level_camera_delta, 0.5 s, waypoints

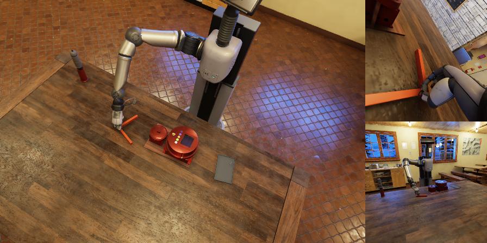R -231 1151 641, 0 100 -4, -7 -4 -100, 0, tips 15 34 90, 16 45 91, 5 36 56, -8 35 50. Base. Camera 1168, 9 85 52, 100 -10 0

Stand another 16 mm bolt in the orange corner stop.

R500500500t500501500i500499500m500500500r500500500 B500500500
